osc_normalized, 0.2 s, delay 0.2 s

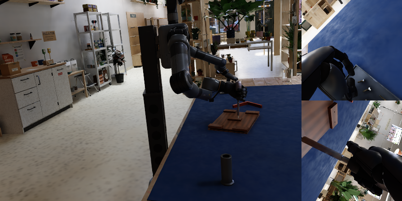R 416 -215 158, 63 -71 -31, 74 68 -5, 0, tips 66 96 78, 24 37 81, 6 31 72, -12 27 66. L 493 523 32, 0 0 -100, -91 41 -1, 0, tips 17 -37 107, 25 -56 108, 6 -44 75, -13 -40 67. Base. Camera 38 -1691 576, -10 96 -25, 99 7 -11

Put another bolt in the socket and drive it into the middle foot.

[0.001, 0.002, -0.005, 0.000, 0.000, 0.000, 1.00, 0.000, 0.000, 0.000, 0.000, 0.000, 0.000, 0.000, 0.000, 0.000, 0.000, 0.000, 0.000, 0.000, 0.000, 0.000, 0.000, 0.000, 0.000, 1.00, 0.000, 0.000, 0.000, 0.000, 0.000, 0.000, 0.000, 0.000, 0.000, 0.000, 0.000, 0.000, 0.000, 0.000, 0.000]
